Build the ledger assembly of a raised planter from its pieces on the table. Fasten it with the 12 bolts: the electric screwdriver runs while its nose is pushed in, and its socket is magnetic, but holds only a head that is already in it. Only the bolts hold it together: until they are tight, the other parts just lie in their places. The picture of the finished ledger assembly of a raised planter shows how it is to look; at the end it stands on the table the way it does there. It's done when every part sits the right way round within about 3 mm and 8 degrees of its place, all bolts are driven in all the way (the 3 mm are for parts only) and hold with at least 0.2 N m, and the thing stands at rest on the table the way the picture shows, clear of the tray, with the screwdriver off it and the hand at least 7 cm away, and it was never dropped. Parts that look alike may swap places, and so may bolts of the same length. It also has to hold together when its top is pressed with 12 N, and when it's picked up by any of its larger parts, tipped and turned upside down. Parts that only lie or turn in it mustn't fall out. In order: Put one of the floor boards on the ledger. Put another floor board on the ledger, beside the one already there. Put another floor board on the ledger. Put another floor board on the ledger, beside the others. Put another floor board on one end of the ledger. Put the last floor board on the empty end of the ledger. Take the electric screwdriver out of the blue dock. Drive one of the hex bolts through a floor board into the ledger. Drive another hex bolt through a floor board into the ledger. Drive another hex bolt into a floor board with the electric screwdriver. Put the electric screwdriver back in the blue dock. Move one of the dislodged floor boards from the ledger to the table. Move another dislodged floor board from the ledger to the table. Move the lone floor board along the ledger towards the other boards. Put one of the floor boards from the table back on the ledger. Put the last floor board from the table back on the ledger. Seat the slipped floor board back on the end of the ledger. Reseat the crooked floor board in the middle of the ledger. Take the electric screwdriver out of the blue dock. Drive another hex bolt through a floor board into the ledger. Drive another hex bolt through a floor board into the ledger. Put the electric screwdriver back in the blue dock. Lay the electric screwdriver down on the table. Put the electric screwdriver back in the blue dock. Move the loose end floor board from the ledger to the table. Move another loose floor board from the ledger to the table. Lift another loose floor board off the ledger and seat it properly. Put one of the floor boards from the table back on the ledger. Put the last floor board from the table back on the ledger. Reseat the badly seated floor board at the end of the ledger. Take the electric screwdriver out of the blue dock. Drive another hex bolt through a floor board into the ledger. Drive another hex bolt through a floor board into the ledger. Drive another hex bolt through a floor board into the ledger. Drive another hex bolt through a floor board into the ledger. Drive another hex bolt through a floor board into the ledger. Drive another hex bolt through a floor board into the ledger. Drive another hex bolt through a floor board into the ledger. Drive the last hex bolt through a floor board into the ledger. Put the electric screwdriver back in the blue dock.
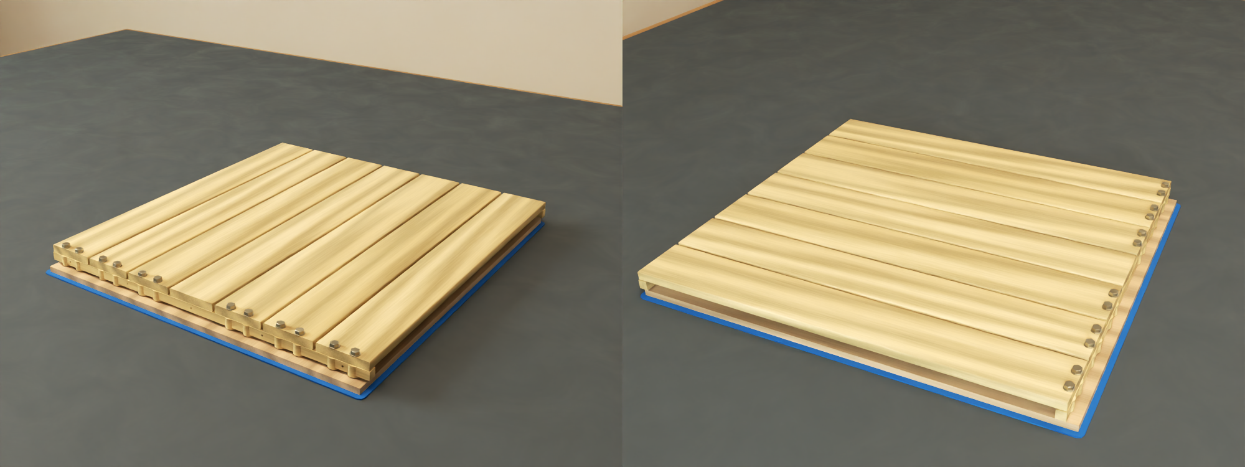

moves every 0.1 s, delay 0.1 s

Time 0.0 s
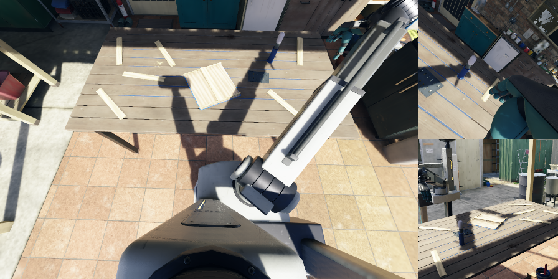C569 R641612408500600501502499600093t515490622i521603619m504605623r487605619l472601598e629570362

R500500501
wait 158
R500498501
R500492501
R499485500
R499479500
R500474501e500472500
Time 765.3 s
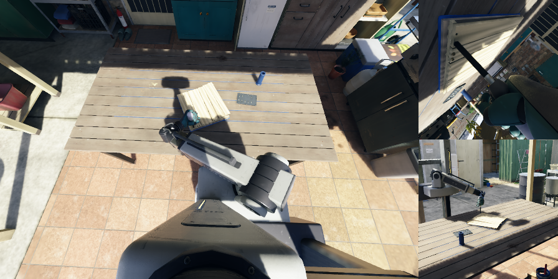C569 R490687354599504515485522596000t536566601i519532574m505529574r492526569l480527570e464664308

R502500501t498503499r500503484
R503500501499500501500l502500482
R503500502
R502501503499501501500
hold
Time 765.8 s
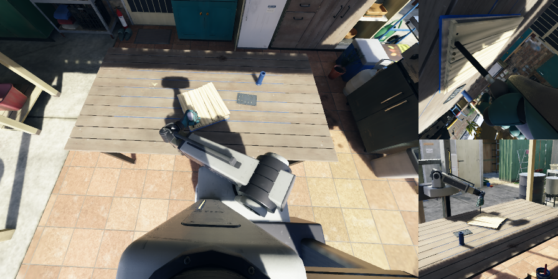C569 R490687354599505515484523596000t535565602i518532574m505529574r492526569l480527570e464663309

hold
hold
Rt499503498r499503484
hold
Rl503500482
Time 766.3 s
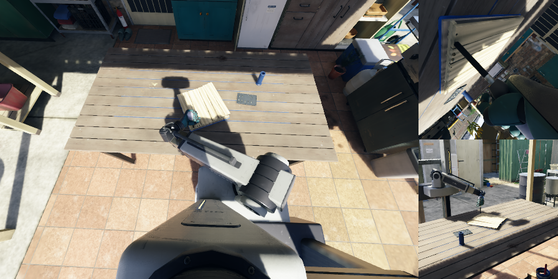C569 R490687354599506515484524596000t535565602i518532574m505529574r492526569l480527570e464663309

hold
hold
hold
R502500502
R502499502499500501500
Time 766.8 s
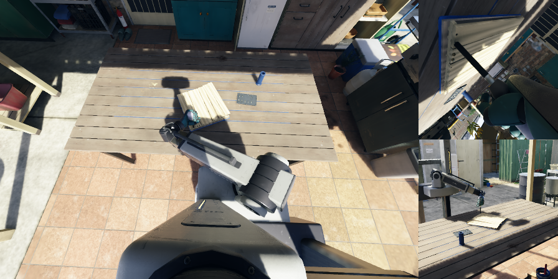C569 R490687354599506515484524596000t536565602i518532574m505529574r491526569l480527570e464663309

hold
R503500503
Rr500503484
R503500502499501501500
hold
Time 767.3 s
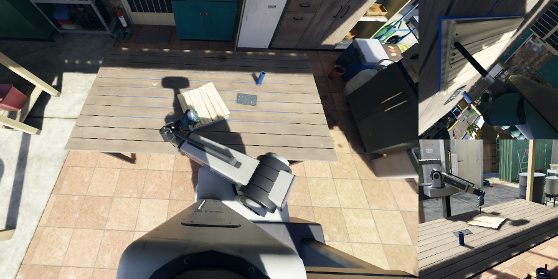C569 R490687354599506515484525595000t536565602i518532574m505529574r492526569l480527570e465662309

hold
R502500502500501501500
hold
hold
hold
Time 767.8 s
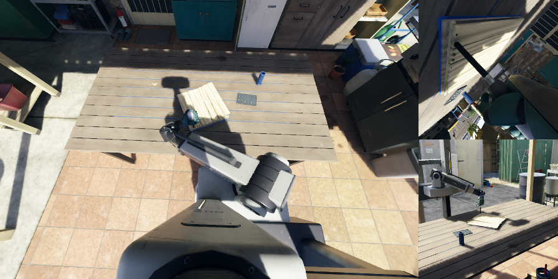C569 R490687355599506515484525595000t536565602i518532574m505529574r492526569l480527570e465662309

Rl502500482
hold
R503500502499501501500
hold
R503500503499501502500
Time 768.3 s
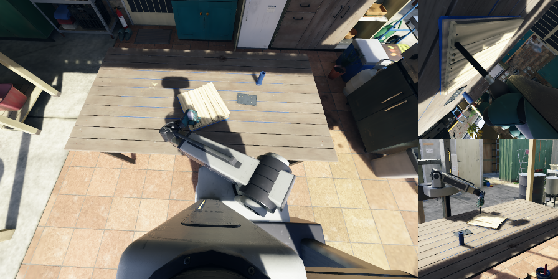C569 R491687355599507515483525595000t536565602i518532574m505529574r492526569l480527570e465662309

hold
Rl503500482
hold
hold
hold
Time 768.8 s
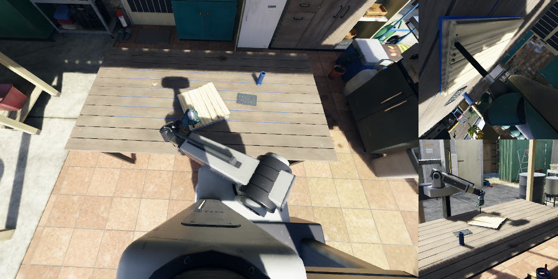C569 R491687355599507515483526595000t536565602i518532574m505529574r492526569l480527570e465662310

hold
hold
Rt498502499
Rl503500483
hold
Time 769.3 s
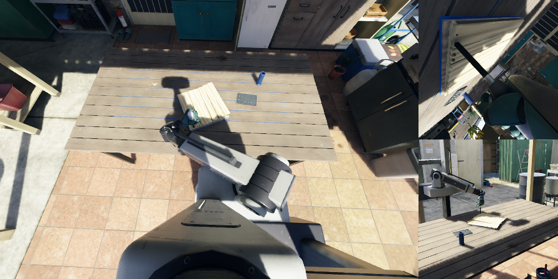C569 R491687355599507516483526595000t536565602i518532574m505529574r492526569l480527570e465662309

R503500503
R503501504498501502500
hold
hold
R503500503499502501500t499503498
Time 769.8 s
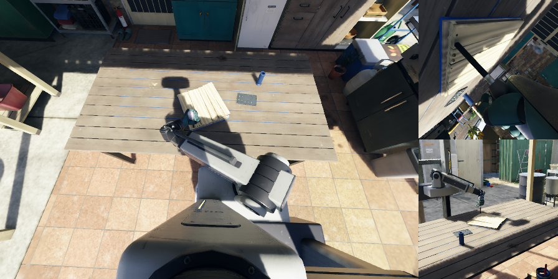C569 R491688355598508516482527595000t535565602i518532574m505529574r492526569l480527570e466662310

Rr499503484
hold
Rl502500483
hold
hold
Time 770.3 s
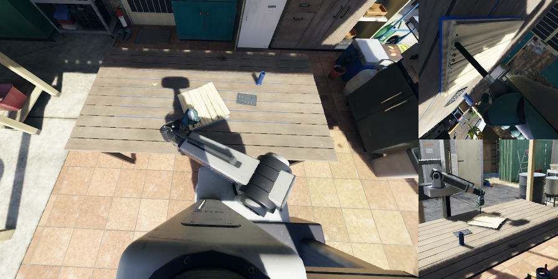C569 R491688355598508516483527595000t536565602i518532574m505529574r491526569l480527570e466662310

hold
hold
hold
R503501503499502502500r500503484l503501483
R503501504498502502500t498503498
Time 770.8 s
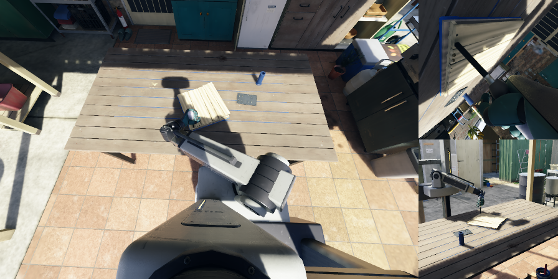C569 R491688355598508516482527595000t536565602i518532574m505529574r492526569l480527570e466661310

R503500505
hold
R504500504
R504500504499502502500t499503499
hold
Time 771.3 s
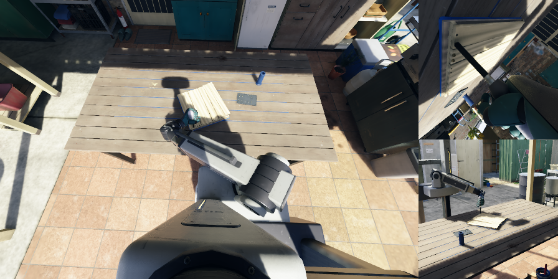C569 R491688356598508516482528594000t535565601i518532574m505529574r492526569l480527570e466661310

hold
hold
hold
hold
hold
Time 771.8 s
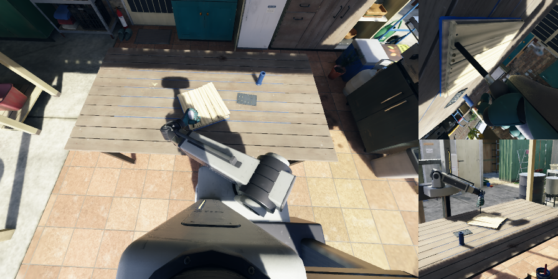C569 R491688356598509517482528594000t536565602i518532574m505529574r492526569l480527570e466661311

Rt498504498l502500483
R503501503
R503501504498503502500
R504501504
R504502504498503502500t499504498
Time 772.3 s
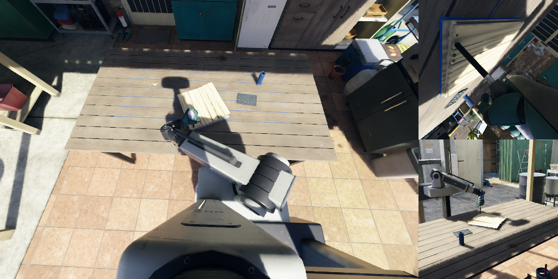C569 R491688356598509516482529594000t535565602i518532574m505529574r492526569l480527570e466661311

Rr499503484
hold
hold
hold
hold
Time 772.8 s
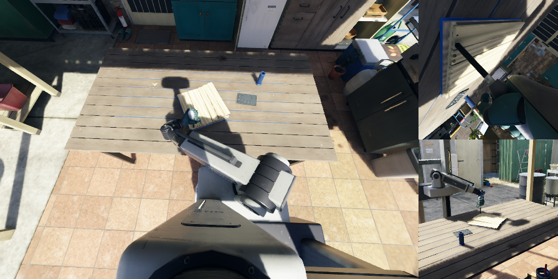C569 R491688356598510516482529594000t536565602i518532574m505529574r491526569l480527570e466661311

Rr500503484
hold
Rl503501483
Rt498504497
R503501505498502501500
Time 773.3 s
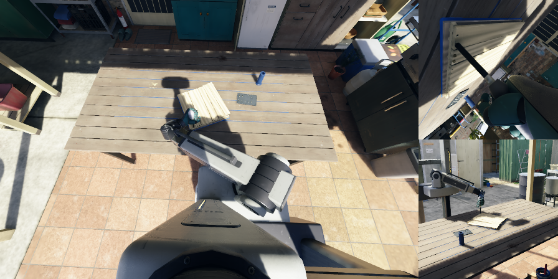C569 R491688356598510516482529594000t536565602i518532574m505529574r492526569l480527570e466661311

hold
R504501505498503502500
R504500505
R504500505498503501500
hold
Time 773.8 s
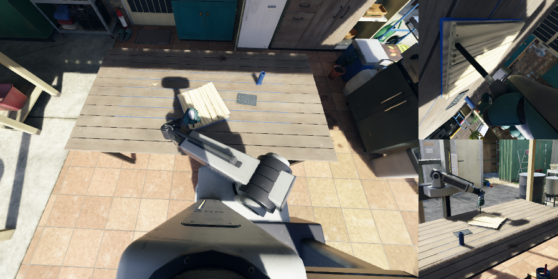C569 R491688357598510517481530594000t535566601i518532574m505529574r492526569l480527570e467660311

R504500504498503502500t499503499
R504500504l503500484
hold
hold
hold
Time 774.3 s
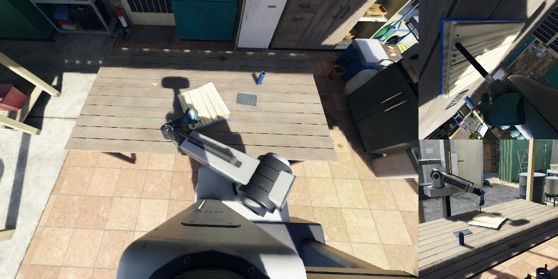C569 R491688357598510517481530593000t536565602i518532574m505529574r492526569l480527570e467660311

Rt498503498
hold
Rl502500484
R505501505r499503485
R505501506497504502500
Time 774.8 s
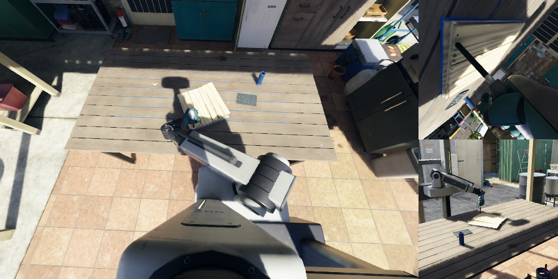C569 R491688357598510517481530593000t536565602i518532574m505529574r492526569l480527570e467660311

R506501506
R505501505497503502500
R505501505r500503485l503501484
hold
hold
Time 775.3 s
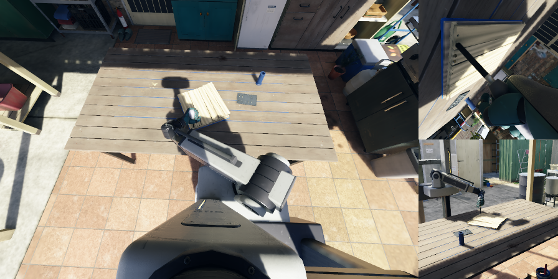C569 R492688357598512517480531593000t536565602i518532574m505529574r492526569l480527570e467659312

hold
hold
hold
hold
hold
hold
